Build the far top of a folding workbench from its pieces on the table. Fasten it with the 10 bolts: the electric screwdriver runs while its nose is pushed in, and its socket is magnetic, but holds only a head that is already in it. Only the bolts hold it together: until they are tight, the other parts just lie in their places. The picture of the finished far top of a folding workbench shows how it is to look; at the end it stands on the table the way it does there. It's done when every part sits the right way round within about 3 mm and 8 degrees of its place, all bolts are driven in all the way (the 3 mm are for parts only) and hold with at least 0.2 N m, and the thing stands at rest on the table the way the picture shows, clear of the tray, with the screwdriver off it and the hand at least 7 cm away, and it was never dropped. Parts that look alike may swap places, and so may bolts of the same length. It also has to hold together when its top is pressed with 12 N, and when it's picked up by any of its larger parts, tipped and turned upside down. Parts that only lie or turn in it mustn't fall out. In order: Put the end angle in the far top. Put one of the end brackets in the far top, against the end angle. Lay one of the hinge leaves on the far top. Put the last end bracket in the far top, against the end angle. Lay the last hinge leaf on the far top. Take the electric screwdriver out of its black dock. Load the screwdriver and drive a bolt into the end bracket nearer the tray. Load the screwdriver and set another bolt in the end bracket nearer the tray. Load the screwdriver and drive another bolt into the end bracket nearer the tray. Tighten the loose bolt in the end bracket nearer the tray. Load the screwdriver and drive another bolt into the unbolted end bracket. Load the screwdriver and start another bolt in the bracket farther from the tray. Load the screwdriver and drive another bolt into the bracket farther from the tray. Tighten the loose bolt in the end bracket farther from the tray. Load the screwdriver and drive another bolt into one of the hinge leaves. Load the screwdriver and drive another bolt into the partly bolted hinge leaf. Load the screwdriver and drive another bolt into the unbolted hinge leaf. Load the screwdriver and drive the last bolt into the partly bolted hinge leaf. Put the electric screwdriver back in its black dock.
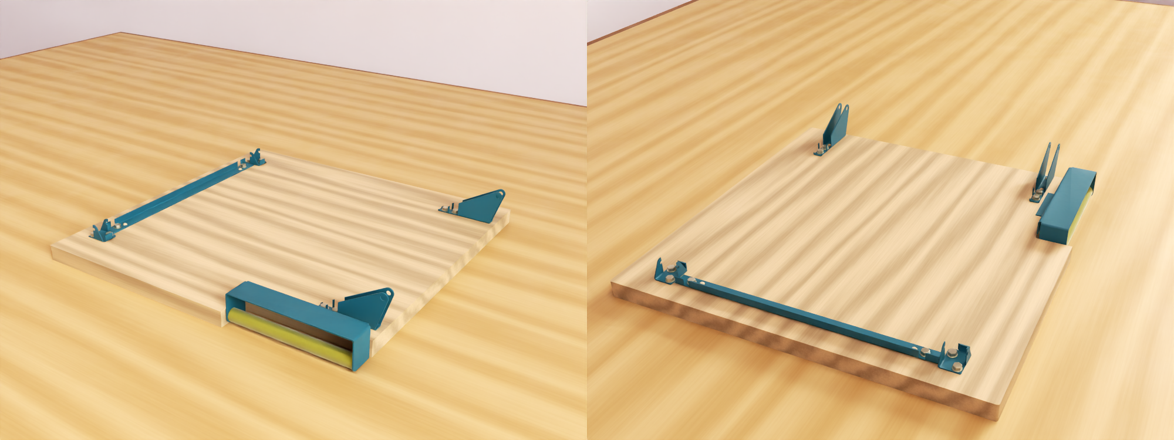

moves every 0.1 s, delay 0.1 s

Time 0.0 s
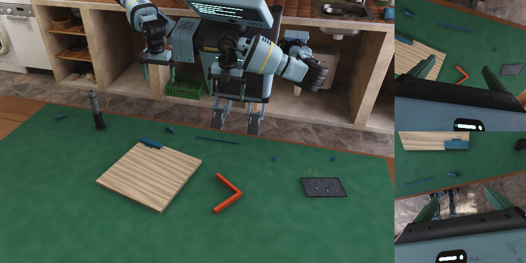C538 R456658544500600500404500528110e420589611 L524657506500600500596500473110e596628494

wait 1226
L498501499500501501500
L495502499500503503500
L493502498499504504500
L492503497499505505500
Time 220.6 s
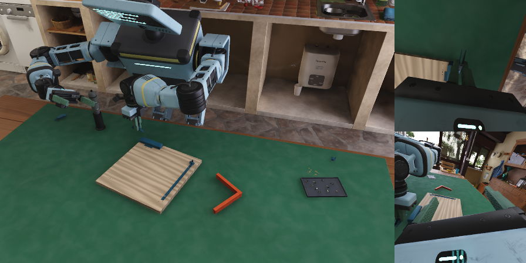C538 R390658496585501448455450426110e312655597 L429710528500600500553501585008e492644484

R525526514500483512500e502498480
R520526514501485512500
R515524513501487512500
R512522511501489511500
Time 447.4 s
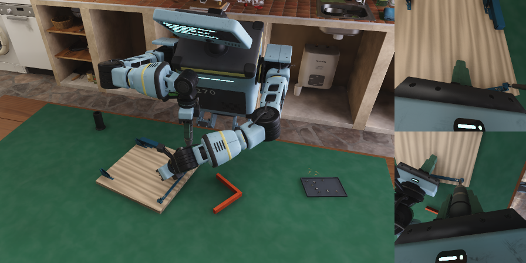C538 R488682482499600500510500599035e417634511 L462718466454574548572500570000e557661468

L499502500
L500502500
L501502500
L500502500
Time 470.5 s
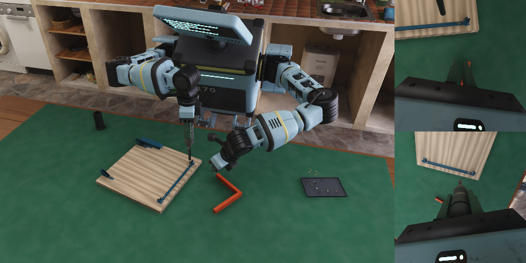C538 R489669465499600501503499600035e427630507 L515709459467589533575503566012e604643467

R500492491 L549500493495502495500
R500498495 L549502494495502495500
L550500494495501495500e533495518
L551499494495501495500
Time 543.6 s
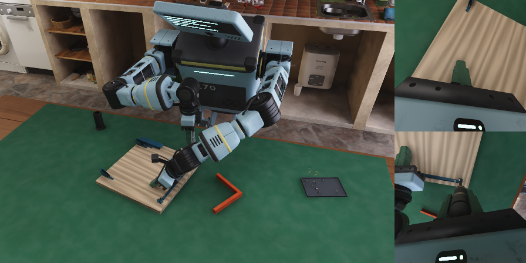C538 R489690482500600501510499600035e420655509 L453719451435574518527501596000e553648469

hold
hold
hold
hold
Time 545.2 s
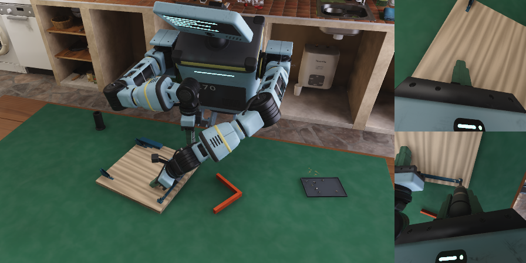C538 R489690482500600502510498600035e420656509 L453719451435574518527501596000e553648469

hold
hold
hold
hold
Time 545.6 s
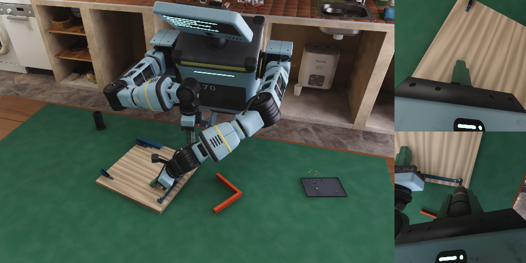C538 R489690482500600501510499600035e420656509 L453719451435574518527501596000e553648469

hold
hold
hold
hold
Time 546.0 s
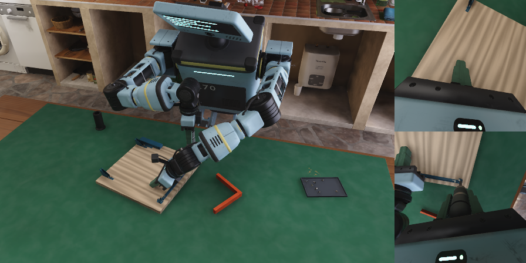C538 R489690482500600502510498600034e420656509 L453719451435574518527501596000e553648469

hold
hold
Re500506501
R499503498
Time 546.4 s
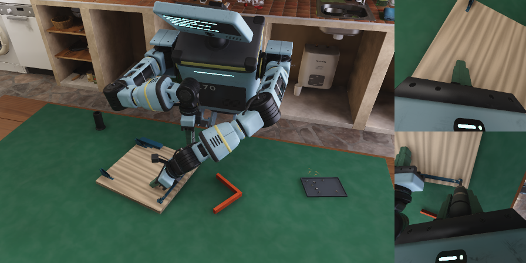C538 R489690482500600501510499600034e420656509 L453719451435574518527501596000e553648469

hold
R499503499
R499501498e497493501
R498500498e496489501
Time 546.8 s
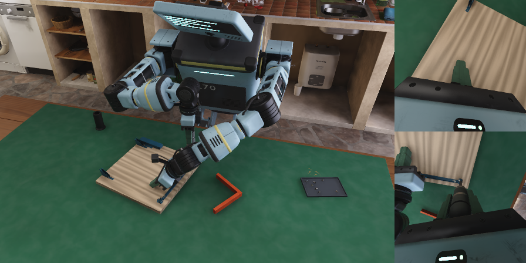C538 R489690482500600501510499600035e421657509 L453719451435574518527501596000e553648469

R499500498e496490500
hold
R499501499
hold
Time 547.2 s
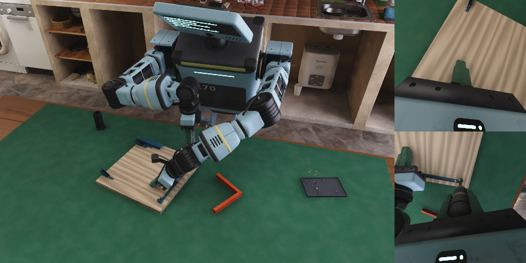C538 R489689482500600500510500600035e419653509 L453719451435574518527500596000e553648469

hold
hold
hold
hold
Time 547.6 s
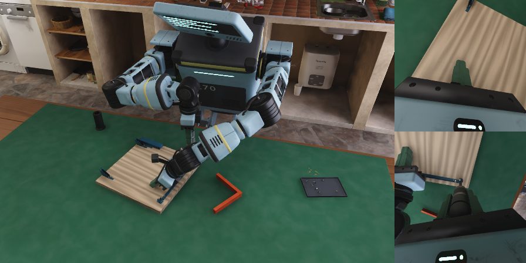C538 R489689482500600500510500600035e419653509 L453719451435574518527500596000e553648469

hold
hold
hold
hold
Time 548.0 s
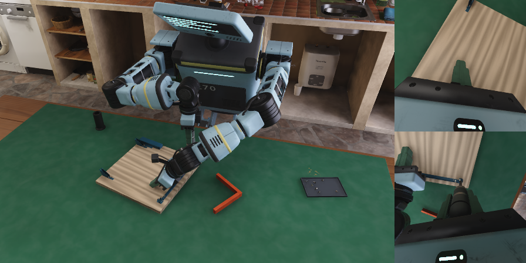C538 R489689482500600500510500600035e419653509 L453719451435574518527500596000e553648469

hold
hold
hold
hold
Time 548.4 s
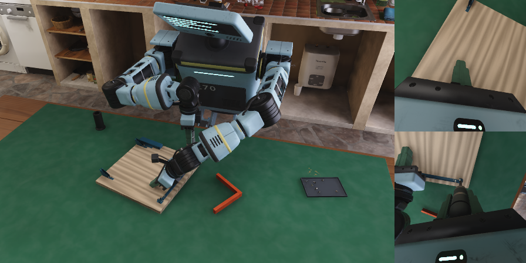C538 R489689482500600500510500600035e419653509 L453719451435574518527500596000e553648469

hold
hold
hold
hold
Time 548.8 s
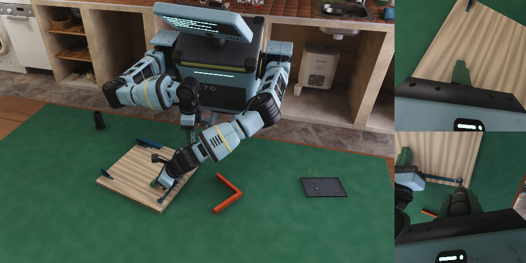C538 R489689482500600500510500600035e419653509 L453719451435574518527500596000e553648469

hold
hold
hold
hold
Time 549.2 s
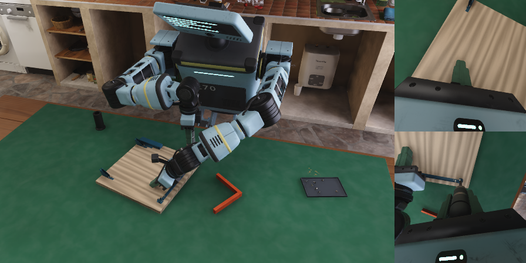C538 R489689482500600500510500600035e419653509 L453719451435574518527500596000e553648469

hold
hold
hold
hold
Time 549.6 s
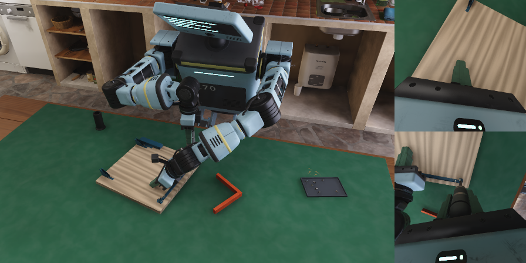C538 R489689482500600500510500600035e419653509 L453719451435574518527500596000e553648469

hold
hold
hold
hold
